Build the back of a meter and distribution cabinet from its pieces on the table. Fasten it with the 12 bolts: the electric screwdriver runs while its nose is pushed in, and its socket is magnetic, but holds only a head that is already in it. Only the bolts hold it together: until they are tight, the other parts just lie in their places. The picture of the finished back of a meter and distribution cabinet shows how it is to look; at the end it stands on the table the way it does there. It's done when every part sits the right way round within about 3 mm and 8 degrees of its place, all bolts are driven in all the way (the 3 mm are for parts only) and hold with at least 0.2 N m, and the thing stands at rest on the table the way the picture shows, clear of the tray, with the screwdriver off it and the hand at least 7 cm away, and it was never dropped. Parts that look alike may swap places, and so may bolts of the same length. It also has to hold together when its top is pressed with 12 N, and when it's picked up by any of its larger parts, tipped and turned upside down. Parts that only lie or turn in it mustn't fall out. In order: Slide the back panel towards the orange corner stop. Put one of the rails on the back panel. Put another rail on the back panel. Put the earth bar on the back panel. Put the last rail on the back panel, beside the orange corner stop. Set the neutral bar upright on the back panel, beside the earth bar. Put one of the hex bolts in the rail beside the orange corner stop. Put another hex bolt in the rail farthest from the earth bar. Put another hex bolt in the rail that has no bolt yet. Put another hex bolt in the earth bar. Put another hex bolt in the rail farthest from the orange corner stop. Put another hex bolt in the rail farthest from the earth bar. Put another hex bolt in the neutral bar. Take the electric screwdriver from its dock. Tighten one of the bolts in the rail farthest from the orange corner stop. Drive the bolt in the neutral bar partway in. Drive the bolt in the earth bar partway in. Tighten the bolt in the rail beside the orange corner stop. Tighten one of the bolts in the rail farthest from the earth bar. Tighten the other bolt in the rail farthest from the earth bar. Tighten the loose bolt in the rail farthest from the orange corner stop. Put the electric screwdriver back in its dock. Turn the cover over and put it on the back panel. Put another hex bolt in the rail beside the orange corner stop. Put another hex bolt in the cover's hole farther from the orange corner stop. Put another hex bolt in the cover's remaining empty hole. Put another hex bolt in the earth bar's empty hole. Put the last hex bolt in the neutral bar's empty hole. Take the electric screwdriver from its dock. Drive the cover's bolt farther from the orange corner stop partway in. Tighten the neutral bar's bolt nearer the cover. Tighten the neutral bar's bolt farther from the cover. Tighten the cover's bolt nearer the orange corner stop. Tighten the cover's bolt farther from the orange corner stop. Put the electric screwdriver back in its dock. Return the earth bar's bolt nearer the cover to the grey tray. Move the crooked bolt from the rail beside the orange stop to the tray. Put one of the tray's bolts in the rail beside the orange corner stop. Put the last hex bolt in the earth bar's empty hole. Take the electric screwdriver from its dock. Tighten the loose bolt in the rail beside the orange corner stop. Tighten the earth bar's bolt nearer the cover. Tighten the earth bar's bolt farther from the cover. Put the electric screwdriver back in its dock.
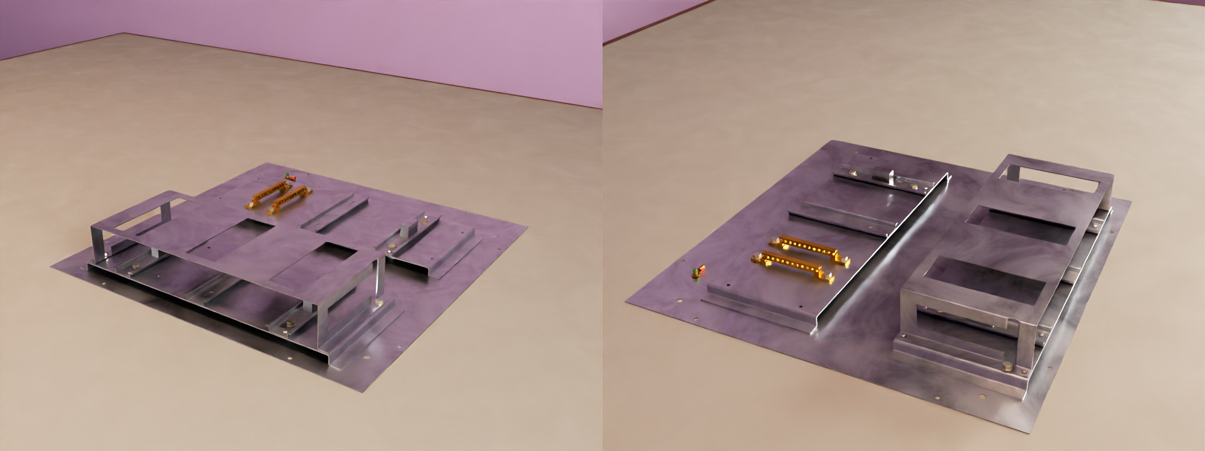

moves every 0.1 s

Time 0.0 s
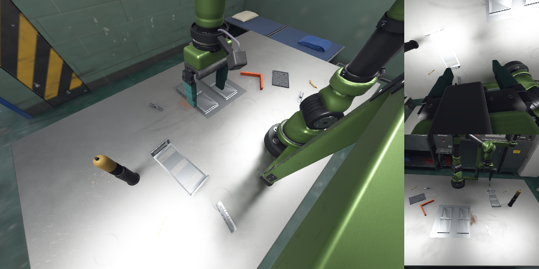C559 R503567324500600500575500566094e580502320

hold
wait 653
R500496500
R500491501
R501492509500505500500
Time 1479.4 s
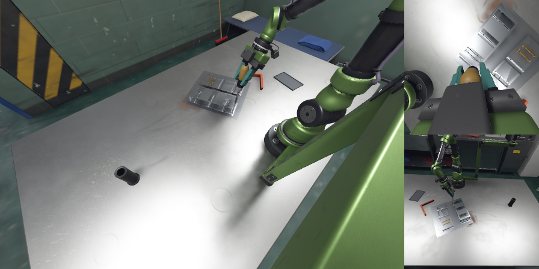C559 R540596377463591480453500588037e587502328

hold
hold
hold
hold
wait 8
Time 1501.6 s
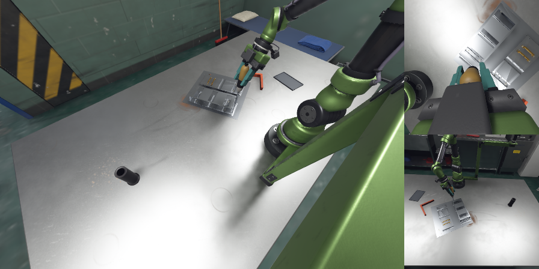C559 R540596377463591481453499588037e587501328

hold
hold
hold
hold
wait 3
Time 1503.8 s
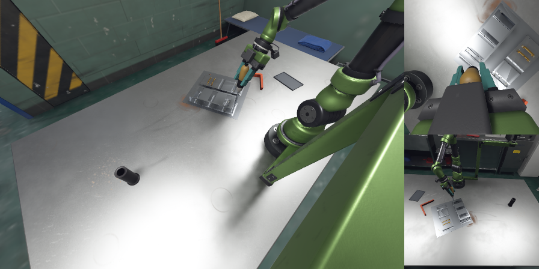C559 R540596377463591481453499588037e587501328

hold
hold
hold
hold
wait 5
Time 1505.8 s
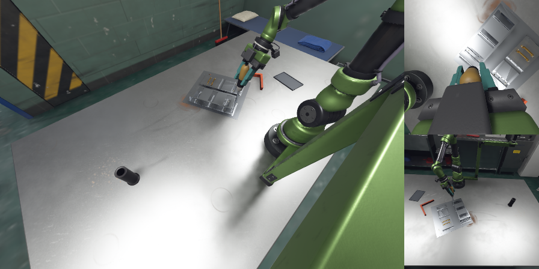C559 R540596377463591481453499588037e587501327

hold
hold
hold
hold
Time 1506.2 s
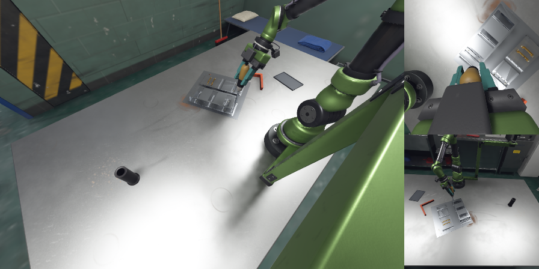C559 R540596377463591481453499588037e587501327

hold
hold
hold
hold
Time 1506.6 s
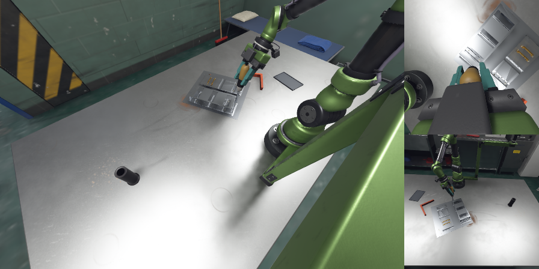C559 R540596377463591481453499588037e587501327

hold
hold
hold
hold
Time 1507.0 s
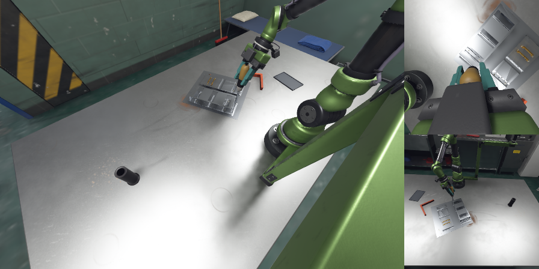C559 R540596377463591481453499588037e587501327

hold
hold
hold
hold
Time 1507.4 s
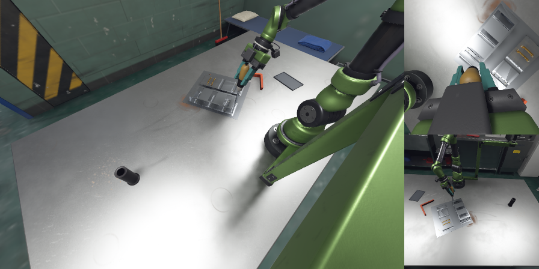C559 R540596377463591481453499588037e587501327

hold
hold
hold
hold
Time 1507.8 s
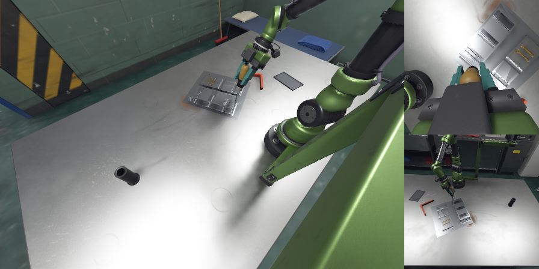C559 R540596377463591481453499588037e587501327

hold
hold
hold
hold
hold
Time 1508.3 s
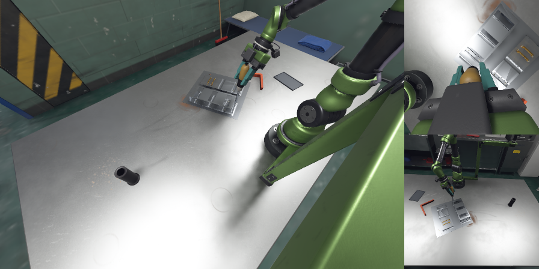C559 R540596377463591481453499588037e587501327

hold
hold
hold
hold
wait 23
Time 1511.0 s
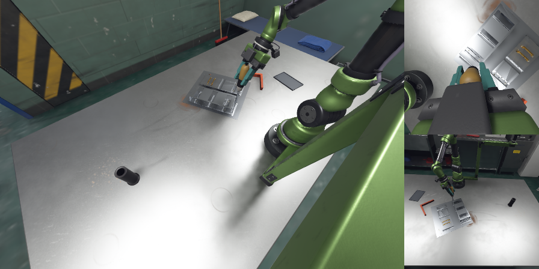C559 R540596377463591481453499588037e587501327

hold
hold
hold
hold
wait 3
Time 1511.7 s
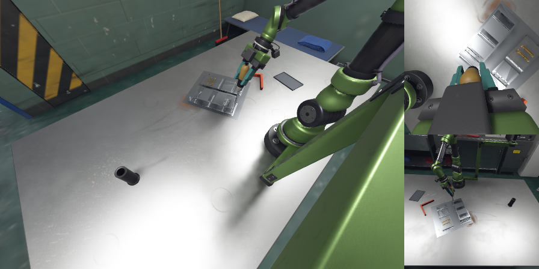C559 R540596377463591481453499588037e587501327

hold
hold
hold
hold
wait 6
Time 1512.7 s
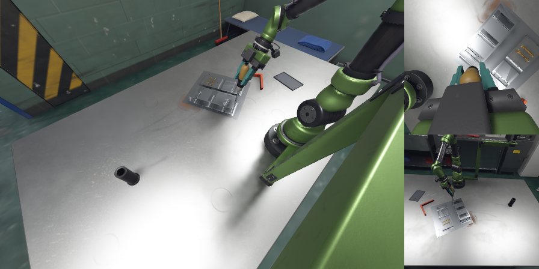C559 R540596377463591481453499588037e587501327

hold
hold
hold
hold
hold
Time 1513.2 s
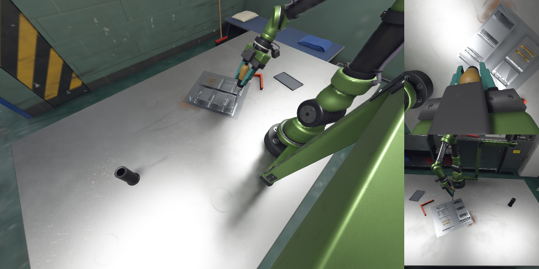C559 R540596377463591481453499588037e587501327

hold
hold
hold
hold
hold
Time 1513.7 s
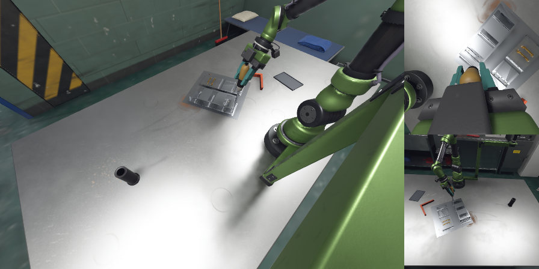C559 R540596377463591481453499588037e587501327

hold
hold
hold
hold
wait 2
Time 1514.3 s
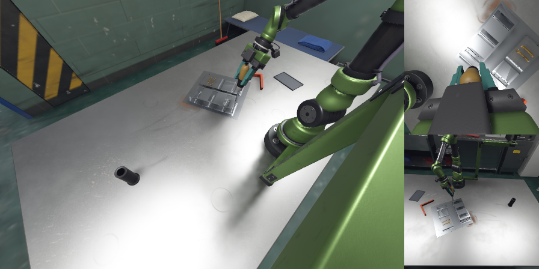C559 R540596377463591481453499588037e587501327

hold
hold
hold
hold
hold
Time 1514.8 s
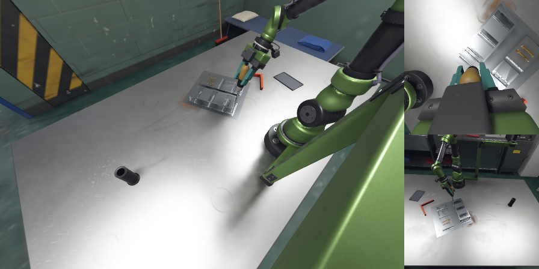C559 R540596377463591481453499588037e587501327

hold
hold
hold
hold
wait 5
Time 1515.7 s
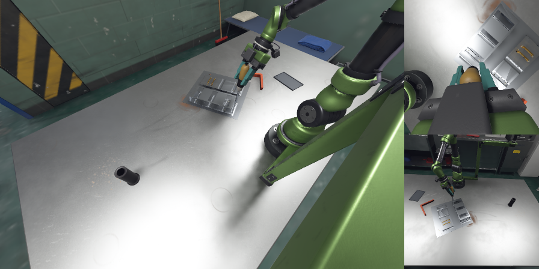C559 R540596377463591481453499588037e587501327

hold
hold
hold
hold
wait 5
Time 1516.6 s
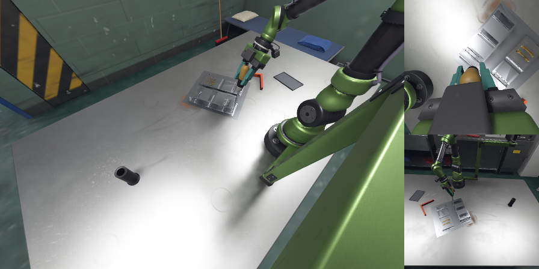C559 R540596377463591481453499588037e587501327

hold
hold
hold
hold
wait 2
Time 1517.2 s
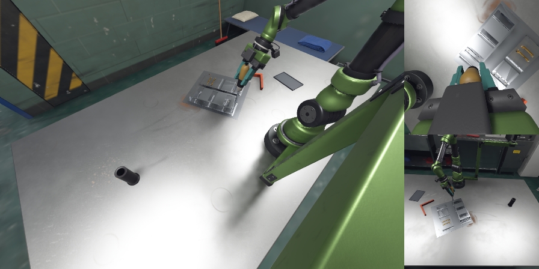C559 R540596377463591481453499588037e587501327

hold
hold
hold
hold
hold
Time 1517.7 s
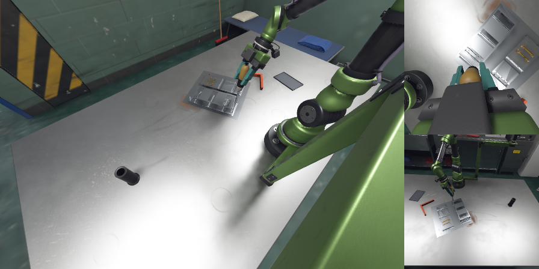C559 R540596377463591481453499588037e587501327

hold
hold
hold
hold
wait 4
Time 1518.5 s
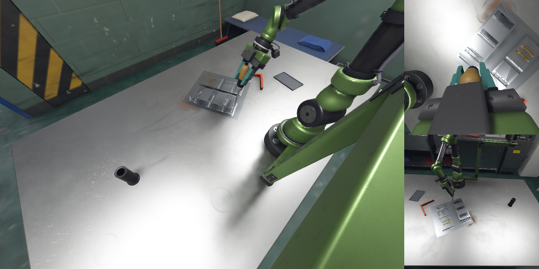C559 R540596377463591481453499588037e587501327

hold
hold
hold
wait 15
R501498500
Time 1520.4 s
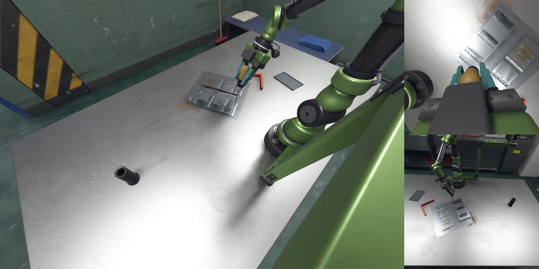C559 R540596377463591481453499588037e587501327

R501496500
R501494500
R502493499
R503493499
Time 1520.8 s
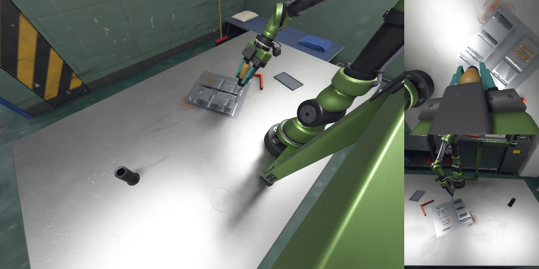C559 R541594377462591482453499588037e587501326

R502493499
R501495500
hold
hold
R500499500
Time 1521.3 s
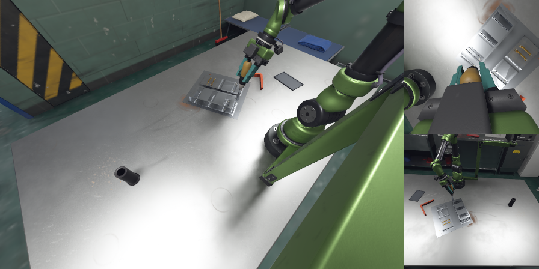C559 R542592377463591482453499588037e588501324

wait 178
R500498500
R500494499
R500490499
R499487499
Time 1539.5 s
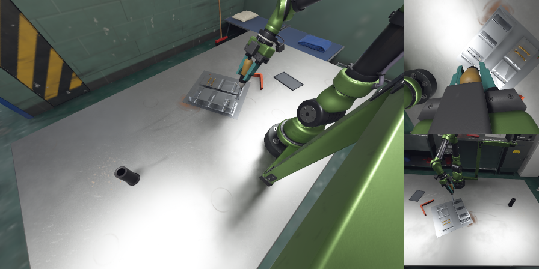C559 R542589376463591481453499588037e588501323

R497487499
R492492498
R488497497
R488500497
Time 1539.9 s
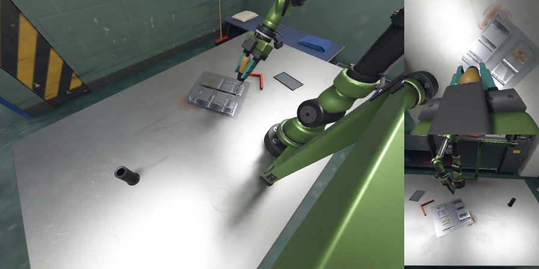C559 R538586375463591481453499588037e588501321

R490501498
R494503499
R498504500
R500503500
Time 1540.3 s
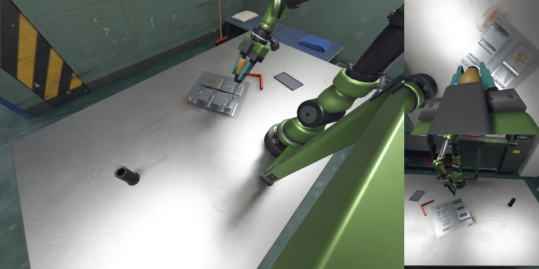C559 R535588375463591481453499588037e588501323

R500501500
R500500500
R500500500
hold
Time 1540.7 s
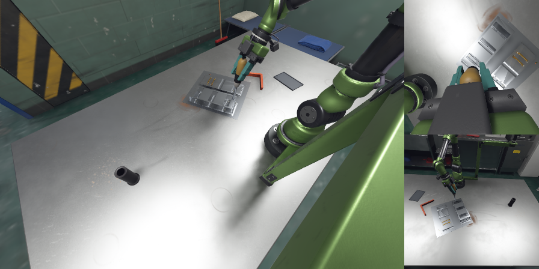C559 R535588375463591481453499588037e588501323

hold
hold
hold
hold
hold
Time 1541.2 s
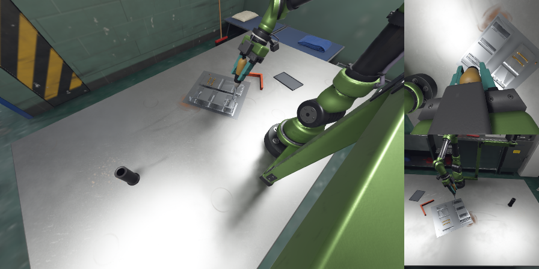C559 R535588375462591481453499588037e588501323

hold
hold
hold
hold
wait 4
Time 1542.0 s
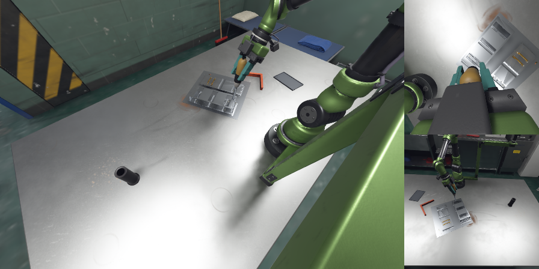C559 R535588375462591481453499588037e588501323

hold
hold
hold
hold
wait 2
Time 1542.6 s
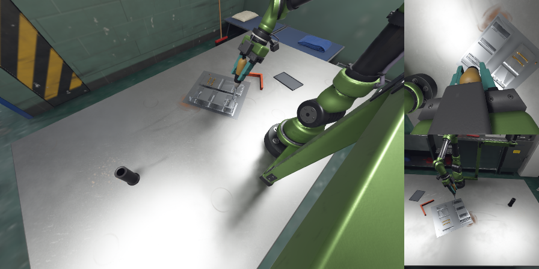C559 R535588375462591481453499588037e588501323

hold
hold
hold
hold
hold
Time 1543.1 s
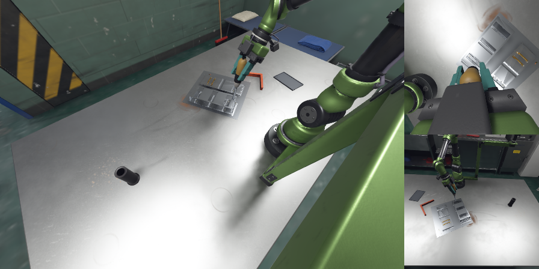C559 R535588375462591481453499588037e588501323

hold
hold
hold
hold
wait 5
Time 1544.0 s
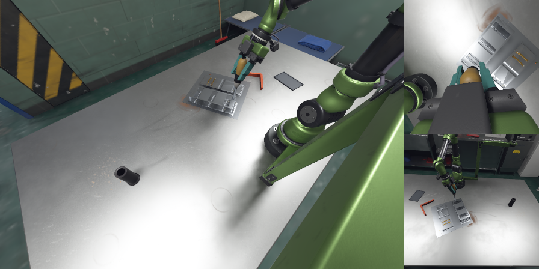C559 R535588375462591481453499588037e588501323

hold
hold
hold
hold
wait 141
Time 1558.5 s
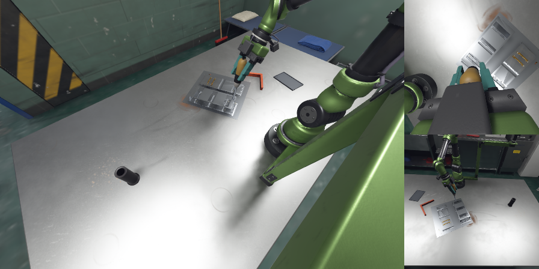C559 R535588375462591481453499588037e588501323

R501496500
R504493500
R510494500
R514498500
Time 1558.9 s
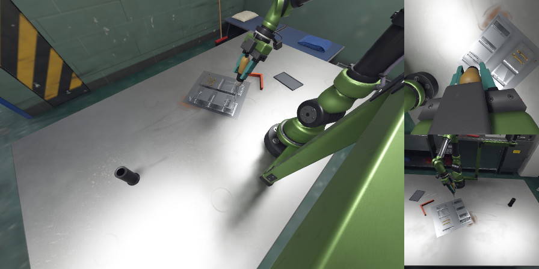C559 R538586375462591482453498588037e588501321

R513504500500500501500
R510508500
R505512500
R502514501
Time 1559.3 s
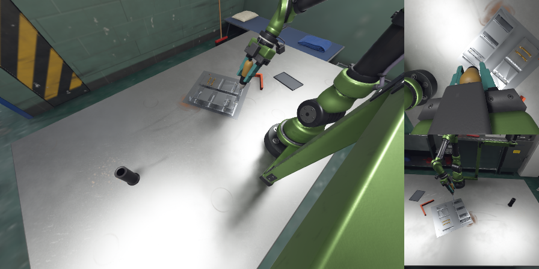C559 R542591375462590481453498588037e588501321

R500512501
R500509501
hold
hold
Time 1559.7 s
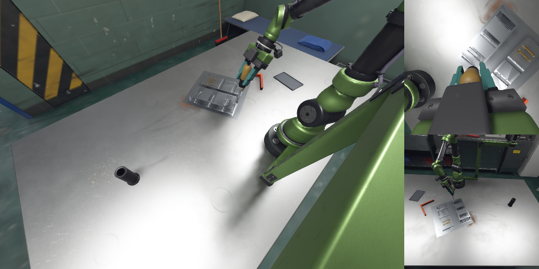C559 R542594375462591482453498588037e588501324

hold
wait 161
R500500500500501500500
R500499500500504500500
R500499500500508501500
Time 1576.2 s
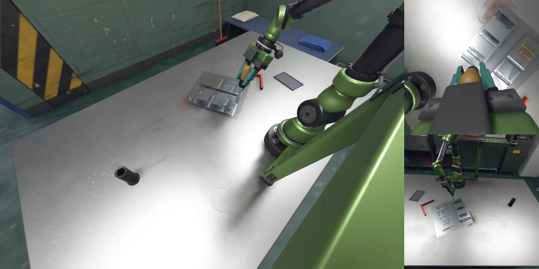C559 R542594375461590483457498590037e588501323

R501499500500512501500
R501499500500515501500
R501499500500516501500
R501499500500514500500
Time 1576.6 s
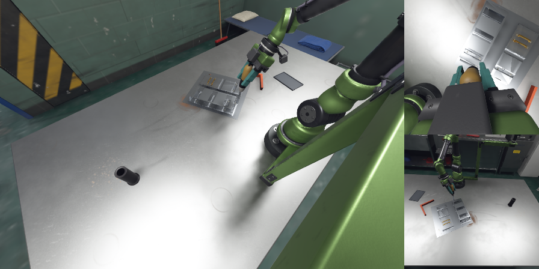C559 R542594375456590493478497598037e589501318

R500499500500510500500
R500499500500505500500
hold
hold
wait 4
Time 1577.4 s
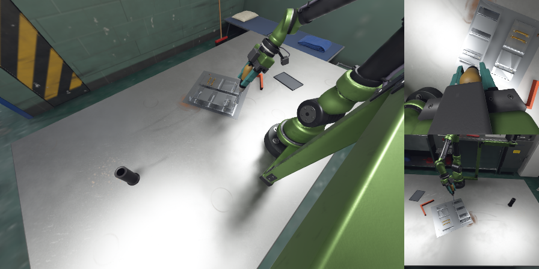C559 R542594375456590496485497599037e590501316

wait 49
R500499501500501500500
R499500504500502501500
R498501506500503501500
R498502506500503500500
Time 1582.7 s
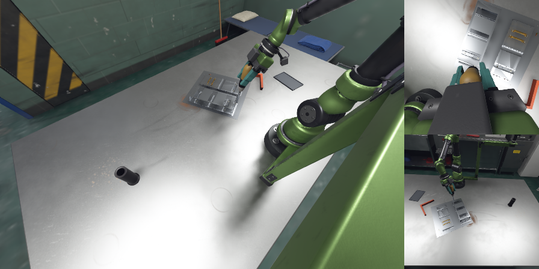C559 R542595376456590497487497599037e590501317

R497502504
R498501502
hold
hold
